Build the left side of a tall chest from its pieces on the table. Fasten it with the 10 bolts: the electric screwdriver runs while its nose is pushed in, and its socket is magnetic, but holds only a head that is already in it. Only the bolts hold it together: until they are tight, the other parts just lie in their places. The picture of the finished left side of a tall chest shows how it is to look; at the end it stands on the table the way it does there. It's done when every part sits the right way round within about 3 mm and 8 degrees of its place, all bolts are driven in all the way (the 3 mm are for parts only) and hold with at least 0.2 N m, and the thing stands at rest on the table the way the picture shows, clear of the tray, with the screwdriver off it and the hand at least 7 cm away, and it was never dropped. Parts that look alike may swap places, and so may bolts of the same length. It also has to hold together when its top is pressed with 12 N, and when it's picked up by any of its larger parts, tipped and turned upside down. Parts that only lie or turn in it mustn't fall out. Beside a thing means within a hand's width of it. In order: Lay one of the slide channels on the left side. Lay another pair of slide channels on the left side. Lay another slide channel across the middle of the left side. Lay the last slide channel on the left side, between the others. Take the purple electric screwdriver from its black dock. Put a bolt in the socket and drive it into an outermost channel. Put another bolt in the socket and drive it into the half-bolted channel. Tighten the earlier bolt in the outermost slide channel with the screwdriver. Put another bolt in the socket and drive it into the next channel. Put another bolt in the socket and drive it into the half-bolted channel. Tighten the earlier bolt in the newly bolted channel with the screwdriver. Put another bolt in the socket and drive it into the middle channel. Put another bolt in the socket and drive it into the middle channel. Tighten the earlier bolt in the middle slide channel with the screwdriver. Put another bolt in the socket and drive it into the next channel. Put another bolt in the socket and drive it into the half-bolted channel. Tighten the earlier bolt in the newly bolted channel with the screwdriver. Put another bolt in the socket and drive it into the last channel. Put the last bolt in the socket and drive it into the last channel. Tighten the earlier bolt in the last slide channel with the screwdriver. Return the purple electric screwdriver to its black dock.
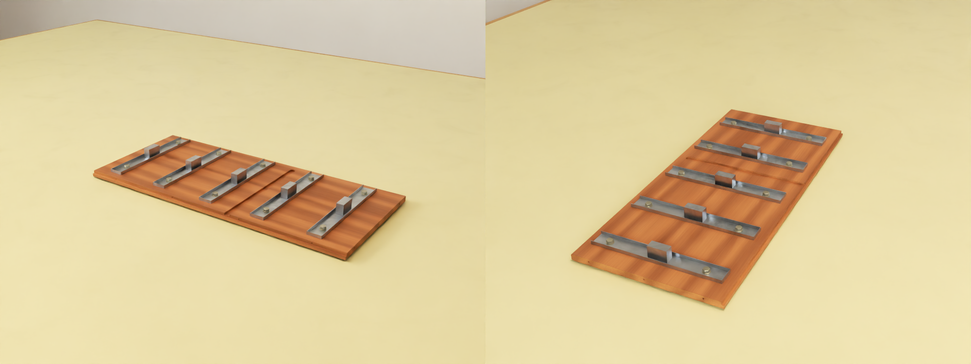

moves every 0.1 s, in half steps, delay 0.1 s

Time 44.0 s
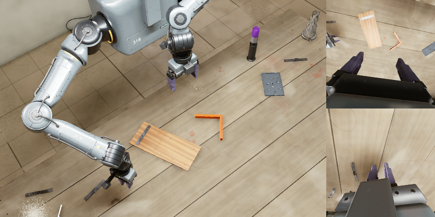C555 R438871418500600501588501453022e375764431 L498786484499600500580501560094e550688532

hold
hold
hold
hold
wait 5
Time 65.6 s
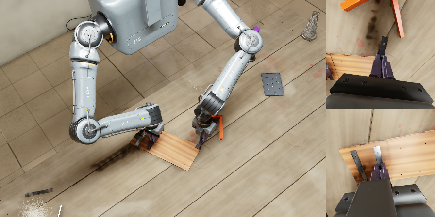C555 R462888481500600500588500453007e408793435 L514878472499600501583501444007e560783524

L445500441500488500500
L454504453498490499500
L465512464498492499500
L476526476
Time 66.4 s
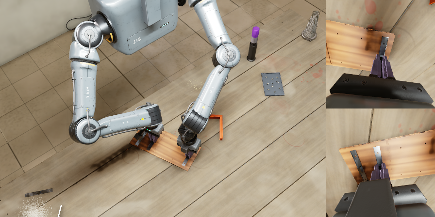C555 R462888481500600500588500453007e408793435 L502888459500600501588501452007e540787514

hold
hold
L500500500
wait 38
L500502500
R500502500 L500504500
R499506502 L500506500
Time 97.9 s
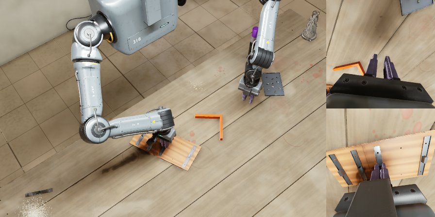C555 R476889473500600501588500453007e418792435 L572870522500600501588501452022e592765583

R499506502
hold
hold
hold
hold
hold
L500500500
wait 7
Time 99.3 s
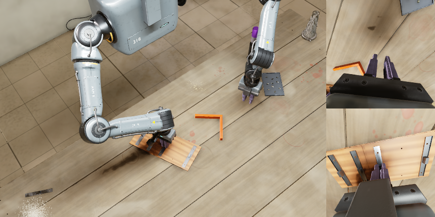C555 R476890473500600501589500453007e418792435 L572870522500600501588501452022e592765583

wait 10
R500502500500502500515
hold
hold
hold
hold
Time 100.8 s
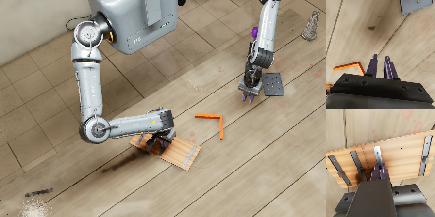C555 R476890473500600501588500453016e417792435 L572870522500600501588501452022e592765583

R502500501
R502496501
R500488500
R498476499
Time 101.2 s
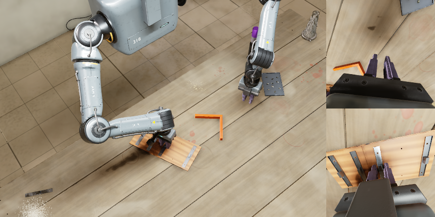C555 R476889474500600501588500453022e417792435 L572870522500600501588501452022e592765583

R493458496
R482448490500502500526e488466478
R456460478500508500500
R433480471499512502500
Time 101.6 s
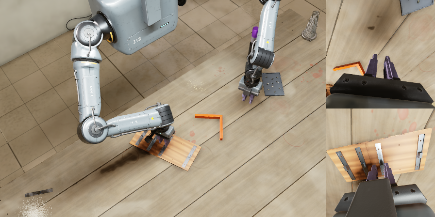C555 R471879471501600500587500450022e413786431 L572870522500600501588501452022e592765583

R416494468501514502500
R409500464502516501500
R403500460500516500500e388458504
R403500460500516500500
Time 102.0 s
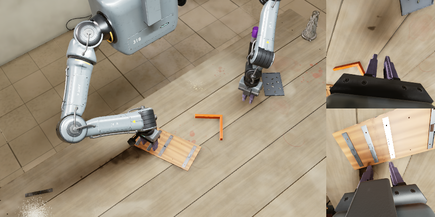C555 R453878464500600501581501442048e390779431 L572870522500600501588501452022e592765583

R405500461500516500500
R403500462500516500500
R403500460500516500500
R405500461500516500500
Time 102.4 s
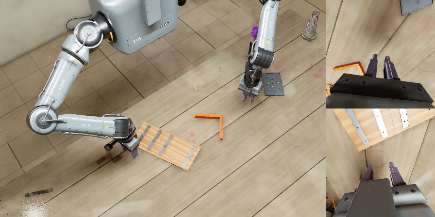C555 R431878456500600501573501432048e367768437 L572870522500600501588501452022e592765583

R407500461500518500500
R405502461500518500500
R403502460500516500500
R403500460500516500500
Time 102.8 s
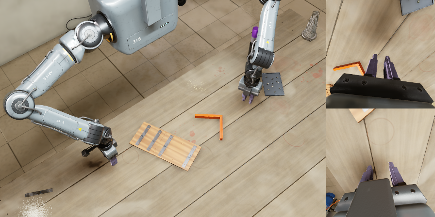C555 R410878447500600501564501423048e352756446 L572870522500600501588501452022e592765583

R405500461498516499500
R403500460498516499500
R403500460500516500500
R403498460500516500500
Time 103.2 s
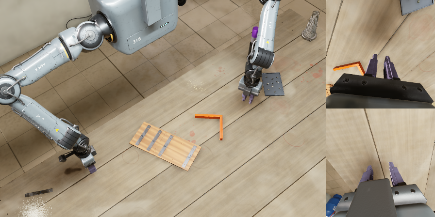C555 R388878439500600500553500415048e344746454 L572870522500600501588501452022e592765583

R405498461500516500500e479478527
R405500461500516500500
R405500461500518500500
R405500461500518500500
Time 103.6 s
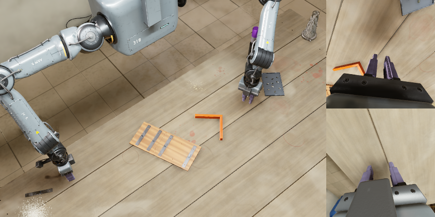C555 R366878430500600501542500409048e341742458 L572870522500600501588501452022e592765583

R405500463499516502500
R407500463499516502500
R409500462500516500500
R415502464500514500500
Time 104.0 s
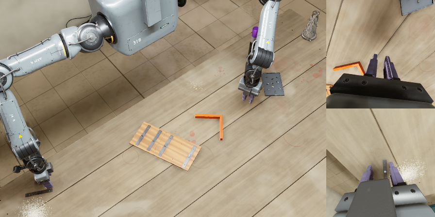C555 R345878422500600501530501405048e341742458 L572870522500600501588501452022e592766583

R430512470500512500500
R450524479500508500500
R474528488498504501500
R491524495498502501500
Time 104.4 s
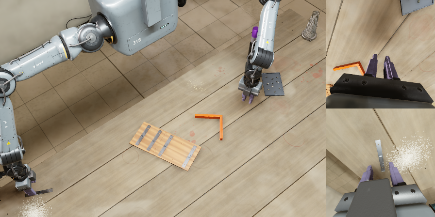C555 R331882416500600501522501403048e343747455 L572870522500600501588501452022e592766583

R498514499
hold
hold
hold
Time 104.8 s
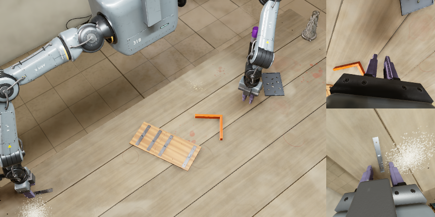C555 R331884416500600500522500402048e344748454 L572870522500600501588501452022e592766583

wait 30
R500500500500500500476
R504504501
R510510503
R517518505
R524526505
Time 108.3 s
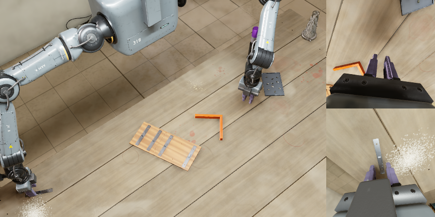C555 R333886416500600500522500402024e345750454 L572870522500600501588501452022e592766583

R520528504
R510524501
R502516501
hold
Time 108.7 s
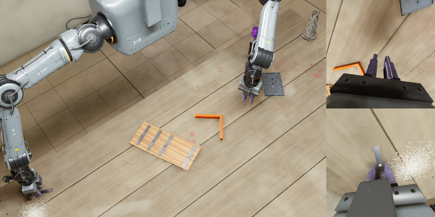C555 R335892417500600500522500402024e346754452 L572870522500600501588501452022e592766583

hold
R501500498500500500476
hold
R500500500
hold
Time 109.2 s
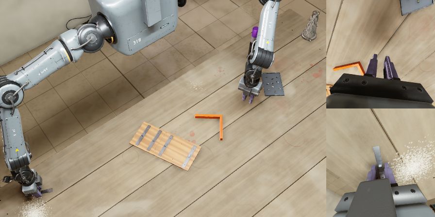C555 R336892417500600500522500402024e347754452 L572870522500600501588501452022e592766583

hold
hold
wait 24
R500498500
R500488500
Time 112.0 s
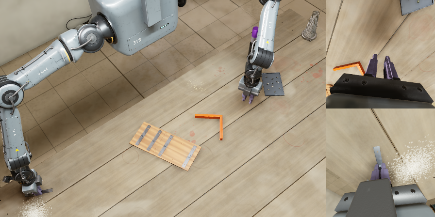C555 R335892417500600500522500402007e346754452 L572870522500600501588501452022e592766583

R502474501
R504456501500498500500
R511446503500490500500
R534454512502474501500
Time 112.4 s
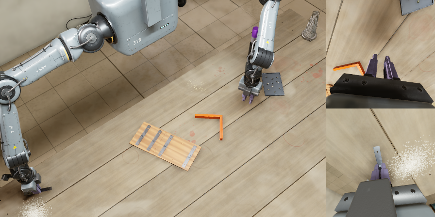C555 R337883417500600500525500403007e343746455 L571870522500600501588501452022e592766583

R559472520502456501500
R580488526501442498500
R589498529501432498500
R595502533500428500500
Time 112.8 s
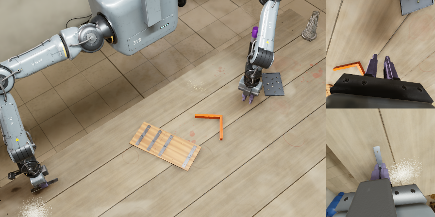C555 R351879422500600500557500418007e342742457 L572870522500600501588501452022e592766583

R596502533500428500500
R596502533500430500500
R597500532501428498500
R595500531501428498500
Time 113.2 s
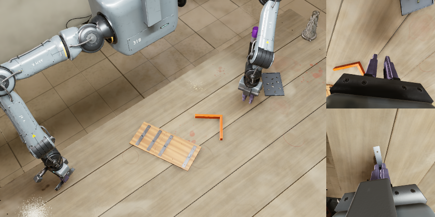C555 R373879429500600500592500461007e344745455 L572870522500600501588501452022e592766583

R595500533500428500500
R595500533500428500500
R597500532500428500500
R595500531500428500500
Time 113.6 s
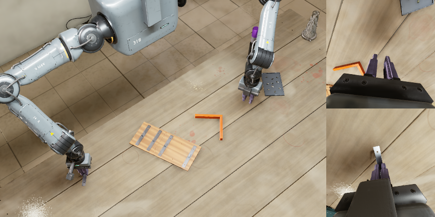C555 R394879436500600500598500517007e348752450 L572870522500600501588501452022e592766583

R595500531500428500500
R595500531500430500500e546548466
R595498531500428500500
R596498529500428500500
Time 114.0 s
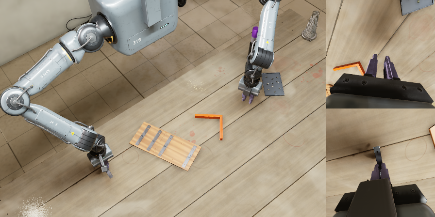C555 R416879443500600500574500567007e358763442 L572870522500600501588501452022e592765583

R596502533500428500500
R598502534500428500500
R597500532500430500500e590548465
R595500533500430500500
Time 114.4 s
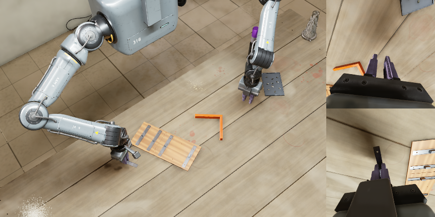C555 R437879451500600500527500596007e375775435 L572870522500600501588501452022e592765583

R595500533500428500500
R596500533500428500500
R597500532500428500500
R595500531500428500500
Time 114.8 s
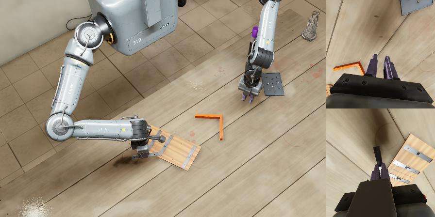C555 R458879458500600500471500596007e398783430 L572870522500600501588501452022e592766583

R595500533500430500500
R587500531500434500500e604504502
R579502528500440500500e601484499
R564504522501454498500
